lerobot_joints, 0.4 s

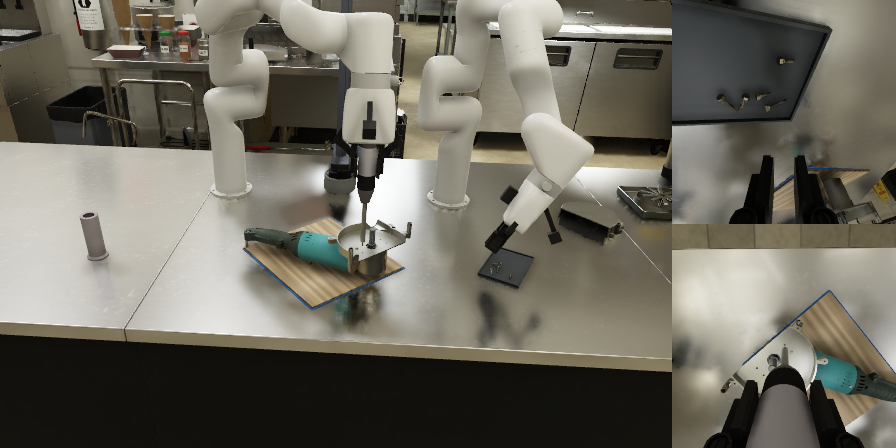R joints 31 19 16 86 -14 68 50, 513 70 286, 19 1 -98, 0 -100 -1, 38. L joints -12 3 -10 142 43 50 18, 435 379 84, 10 -51 -85, 94 -24 26, 15. Camera 1468 48 674, -88 -3 -48, -5 100 3
{"right_j1.pos": 30.5, "right_j2.pos": 19.0, "right_j3.pos": 16.5, "right_j4.pos": 86.1, "right_j5.pos": -13.8, "right_j6.pos": 67.9, "right_j7.pos": 50.4, "right_grip.pos": 42, "left_j1.pos": -11.8, "left_j2.pos": 3.0, "left_j3.pos": -10.0, "left_j4.pos": 142.1, "left_j5.pos": 42.8, "left_j6.pos": 50.1, "left_j7.pos": 17.7, "left_grip.pos": 17}

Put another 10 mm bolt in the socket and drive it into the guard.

{"right_j1.pos": 30.5, "right_j2.pos": 19.0, "right_j3.pos": 16.5, "right_j4.pos": 86.0, "right_j5.pos": -13.8, "right_j6.pos": 68.1, "right_j7.pos": 50.4, "right_grip.pos": 0, "left_j1.pos": -10.4, "left_j2.pos": 1.8, "left_j3.pos": -9.3, "left_j4.pos": 143.6, "left_j5.pos": 42.3, "left_j6.pos": 43.6, "left_j7.pos": 35.8, "left_grip.pos": 17}
